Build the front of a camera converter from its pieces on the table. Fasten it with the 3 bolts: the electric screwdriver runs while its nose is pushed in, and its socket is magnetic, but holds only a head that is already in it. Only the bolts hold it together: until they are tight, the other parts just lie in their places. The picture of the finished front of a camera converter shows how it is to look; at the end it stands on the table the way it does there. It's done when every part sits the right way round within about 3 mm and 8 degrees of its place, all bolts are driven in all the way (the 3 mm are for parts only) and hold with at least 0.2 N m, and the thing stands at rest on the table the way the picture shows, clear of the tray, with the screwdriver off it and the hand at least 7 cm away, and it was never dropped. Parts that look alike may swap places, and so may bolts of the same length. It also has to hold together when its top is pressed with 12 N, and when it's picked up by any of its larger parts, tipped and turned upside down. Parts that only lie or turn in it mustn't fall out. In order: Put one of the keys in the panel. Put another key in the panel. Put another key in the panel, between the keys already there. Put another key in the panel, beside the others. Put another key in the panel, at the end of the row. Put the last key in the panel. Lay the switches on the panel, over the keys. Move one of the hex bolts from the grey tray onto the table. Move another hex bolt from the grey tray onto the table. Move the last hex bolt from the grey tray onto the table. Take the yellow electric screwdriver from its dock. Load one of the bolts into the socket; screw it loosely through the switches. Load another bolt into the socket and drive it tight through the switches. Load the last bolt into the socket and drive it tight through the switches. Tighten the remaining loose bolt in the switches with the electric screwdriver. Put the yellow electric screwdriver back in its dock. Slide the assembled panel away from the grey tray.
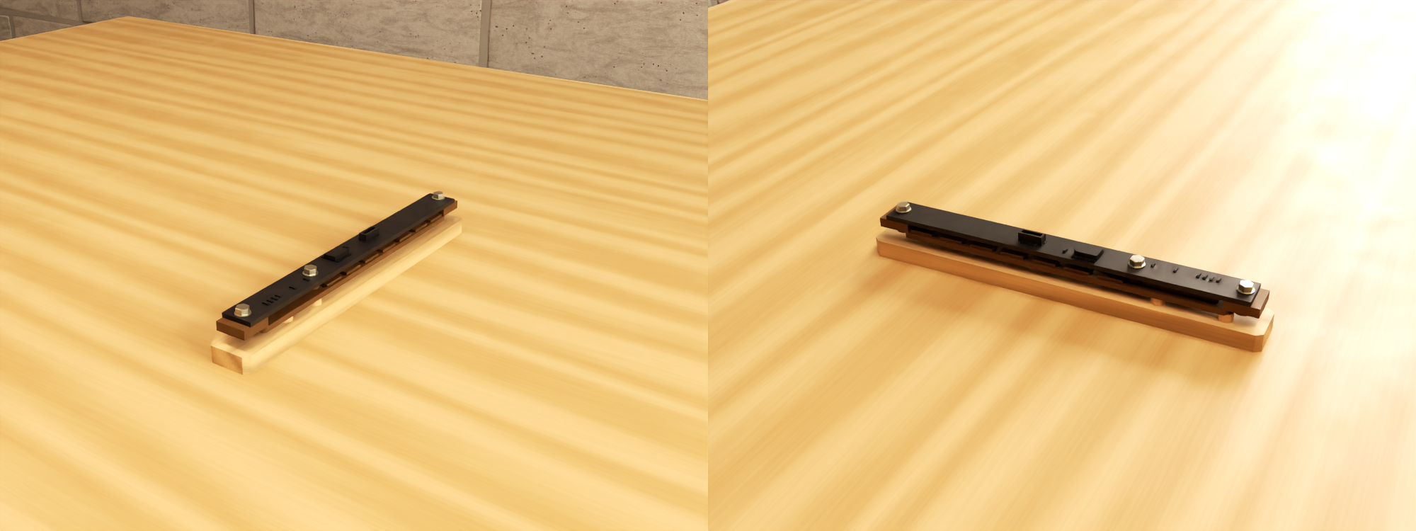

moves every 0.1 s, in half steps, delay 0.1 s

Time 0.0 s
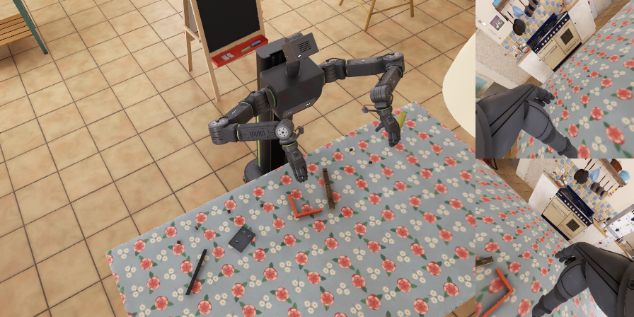C553 R541851495500600500548500412081t513490603i518589604m503589605r489590602l476588586e459829534 L639853537500600500452500587081t513510603i518411604m503410605r489410602l476412586e660823625

R500498502 L500498502
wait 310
R500488504 L500488504
R500472504e502472498 L500472504e500474498
R500452502e500452498 L498452502e500452498
R500438502e500434498 L498438502e502434498
R498432502e500430496 L498430502e502430496
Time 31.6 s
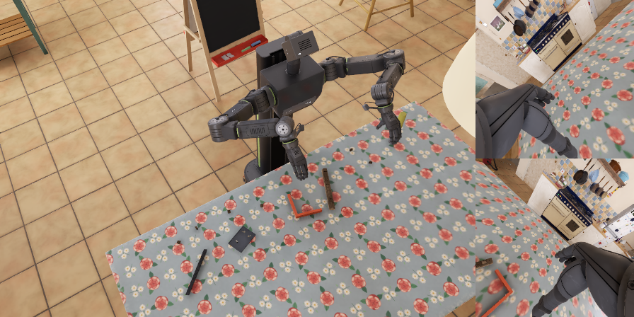C553 R541845495500600500548500413081t513490603i518589604m503589605r489590602l476588586e459825535 L639847537500600500452500587081t513510603i518411604m503410605r489410602l476412586e660820625

R498428502e500428496 L500430502e504428496
R500432502e500432494 L500434502e506432496
R500444504e500440494 L500444504e506442496
R500458504e498456492 L500458504e508456496
hold
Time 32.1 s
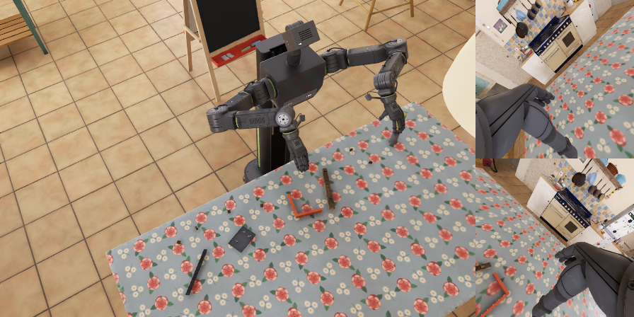C553 R541831495500600500548500413081t513490603i518589604m503589605r489590602l476588586e459810535 L638833537500600500452500587081t513510603i518411604m503410605r489410602l476412586e659805625

L500492502
hold
hold
hold
hold
hold
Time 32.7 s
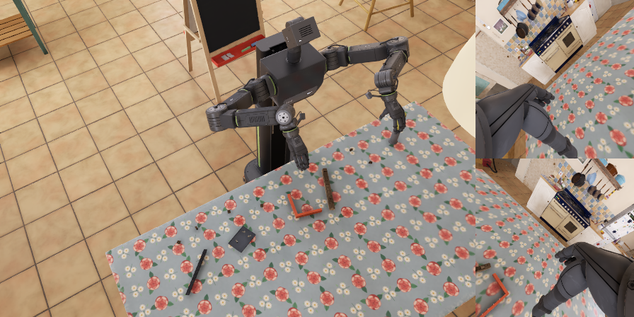C553 R541830495500600500548500412081t513490603i518589604m503589605r489590602l476588586e459807535 L638831537500600500452500587081t513510603i518411604m503410605r489410602l476412586e660802625

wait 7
Li499500500m500504500r500501500
Li498500500m500524497r500515501l500505502
Li496500500m501545480r500540492l503528506
Li496500500m501546466r502553468l506550491
Lm501528462r502540454l506549467
Lr502517462l502528460
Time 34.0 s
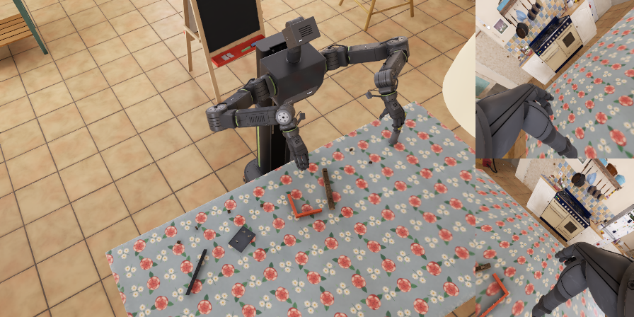C553 R541830495500600500548500412081t513490603i518589604m503589605r489590602l476588586e459807535 L638831537500600500452500587066t513510603i514411604m504453588r490449594l480440591e660802625

Lm501502489l501506474
Lm501501496
Ll501500498
Lm500500499l501500498
hold
hold
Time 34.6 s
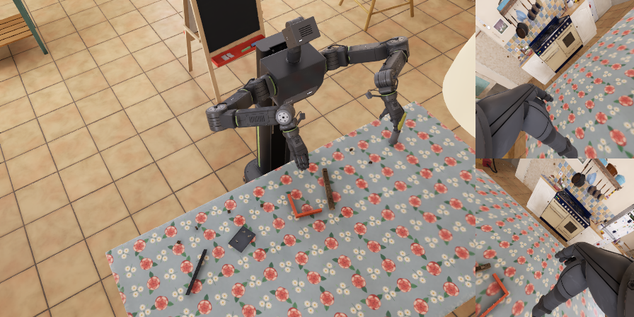C553 R541830495500600500548500412081t513490603i518589604m503589605r489590602l476588586e459807535 L638831537500600500452500587060t513511603i513412604m505463562r492466556l482468551e660802625

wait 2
Lt500499500i500501500l500499499
L500506506t500494501i500507500
L502514510500502500500t500490499i500512493e504502508
L504534514498506500500t500488495i500511491
L503554518498510500500t500487488i500511487
L509578524498514500500t500489488i500510492
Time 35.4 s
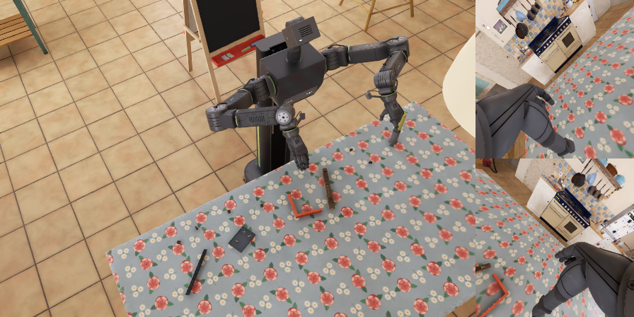C553 R541830495500600500548500413081t513490603i518589604m503589605r489590602l476588586e459807535 L639834538500600500453500588044t513501603i513426600m505463562r492466556l482467550e661803627

L515598533498516500500t500489491i500510495e525548541
L519612537498518500500t501489496i501509498
L517618539498520500500t501490499
L513620538498520500500t501496500i501505500
L511620536498520500500i500504501
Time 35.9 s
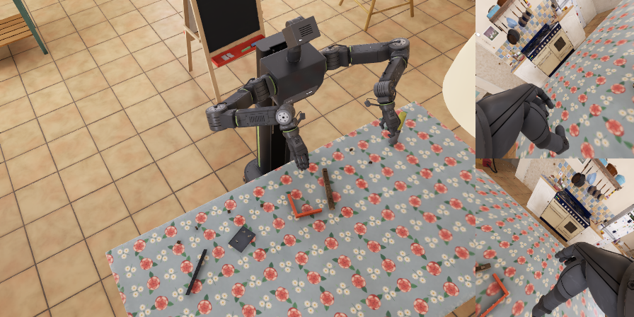C553 R541830495500600500548500413081t513490603i518589604m503589605r489590602l476588586e459807535 L642855544501600499464502593019t514483591i514439591m505463562r492466556l482467550e666814636

L513620536498520500500t500501500e509550540
L515620537498520500500t500499500i500501500
L517616537498520500500t500496500
L519616537498520500500t500498499i501503499r500500499
L519616537498520500500t500494498i501507497m500500498r500500498l500500498
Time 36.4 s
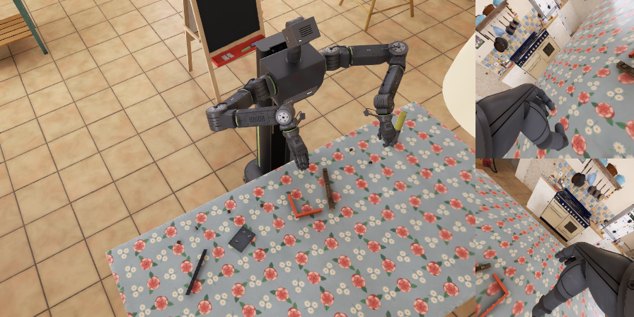C553 R541830495500600500548500413081t513490603i518589604m503589605r489590602l476588586e459808535 L645882552501600497479503598015t514481591i514443592m505463562r492466556l482467550e668826645

L519618537498520500500t501490496i502511495m500500497r500500497
L517620537498520500500t500499501i499498501m500500501r500500501l500500501e500534512
L515620539498518500500t500502501m500500502r500500501l500500501
L513612536498518500500m500500502
L513598534498516500500
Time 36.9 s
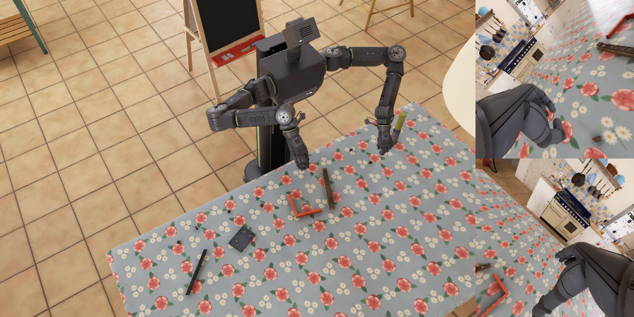C553 R541830495500600500548500413081t513490603i518589604m503589605r489590602l476588586e459808535 L649907559500600496493504600006t515474589i515449590m505463561r492466555l482467549e669835650

L511576526498512500500i500499500
L507552518498508498500
L504532512498506498500
L500520510
L500510506500502500500
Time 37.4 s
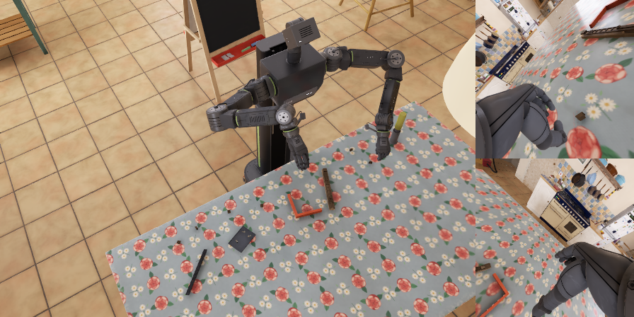C553 R541830495500600500548500413081t513490603i518589604m503589605r489590602l476588586e459808535 L652926565500600495504505600012t514478590i514443592m505463562r492466555l482467550e668841650

hold
hold
L498500502
hold
hold
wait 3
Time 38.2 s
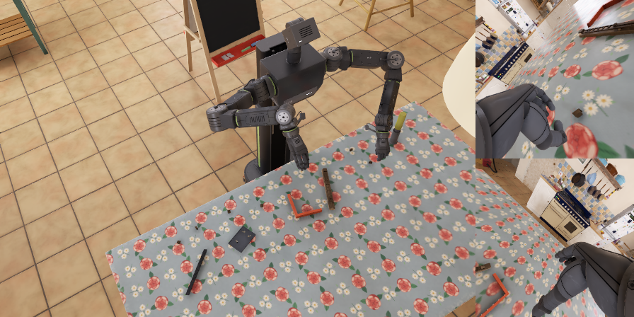C553 R541830495500600500548500412081t513490603i518589604m503589605r489590602l476588586e459808535 L652927565500600495505505600012t514478590i514443592m505463562r492466555l482467550e668841650

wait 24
L498500502
L488510502500504500500
L476524501500508500500
L468536501500512500500
L464542503500514500500
L474538503
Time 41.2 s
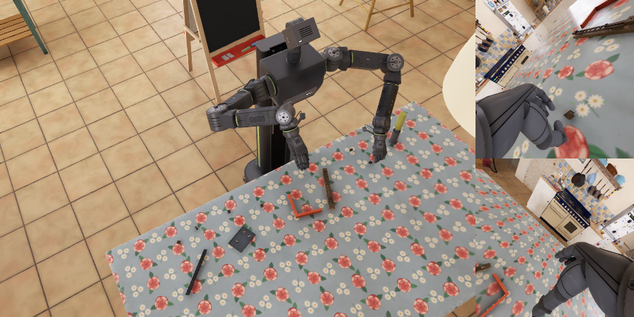C553 R541830495500600500548500412081t513490603i518589604m503589605r489590602l476588586e459808535 L648932565500600495510505599012t514478590i514443592m505463562r492466555l482467550e668844648

L484532503
L496522508
L500510512
L500502514
L501498516
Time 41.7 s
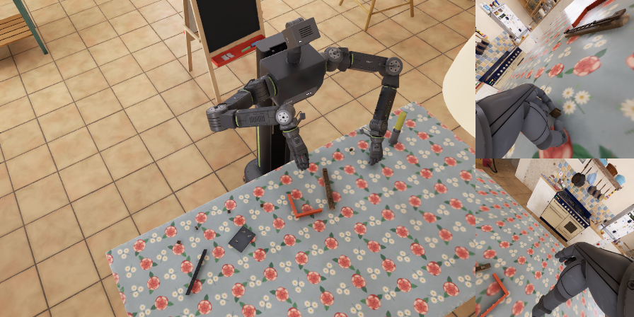C553 R541830495500600500548500413081t513490603i518589604m503589605r489590602l476588586e459808535 L645937567499600495513505599012t514478590i514443592m505463562r492466555l482467550e667848647

L501494516
L504488514
L506482508
L510476502
L514472494
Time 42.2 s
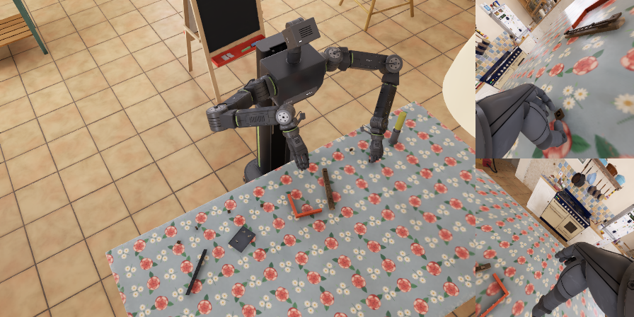C553 R541830495500600500548500412081t513490603i518589604m503589605r489590602l476588586e459808535 L646935569499600495513505599012t514478590i514443592m505463562r492466555l482467550e667847650

L518474489
L514482488
hold
hold
hold
